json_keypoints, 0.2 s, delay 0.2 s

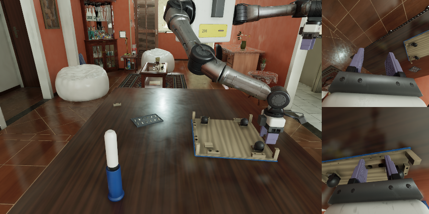R 615 -125 46, 0 0 -100, 83 -55 0, 46. L 453 299 368, 0 0 -100, 26 -97 0, 55. Base. Camera 1019 -832 466, -81 43 -39, 47 89 1
{"right": {"points": [614.8, -125.1, 166.5, 587.9, -107.2, 46.3, 642.6, -143.3, 46.6]}, "left": {"points": [453.1, 299.4, 487.8, 462.6, 262.5, 368.0, 443.2, 335.3, 367.7]}, "base": [0.0, 0.0, 0.000]}

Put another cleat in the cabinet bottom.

{"right": {"points": [615.1, -125.9, 163.4, 591.9, -111.1, 43.4, 638.2, -141.9, 43.5]}, "left": {"points": [453.4, 299.6, 487.5, 462.9, 262.6, 367.7, 443.5, 335.4, 367.4]}, "base": [0.0, -0.1, 0.000]}
